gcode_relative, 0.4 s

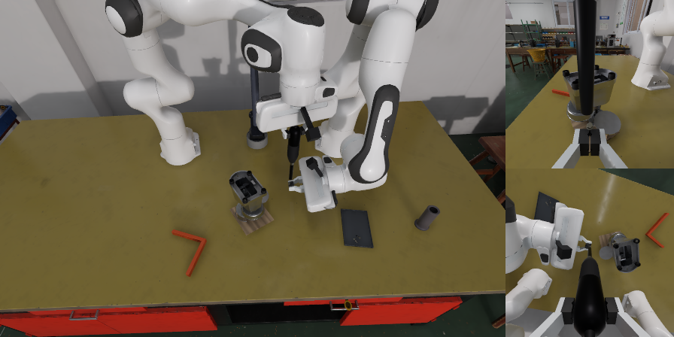R 423 97 416, 0 0 -100, 26 -97 0, 33. L 422 105 188, 0 -99 -14, -100 0 0, 2. Camera 969 -6 884, -67 -2 -74, 2 100 -4

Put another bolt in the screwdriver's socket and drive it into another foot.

T1 G91 G1 X-1.0 Y-0.3 Z-4.0 A0.0 B0.0 C0.0 S0.4
T2 G91 G1 X0.0 Y-0.2 Z0.0 A0.0 B0.0 C0.0 S0.3
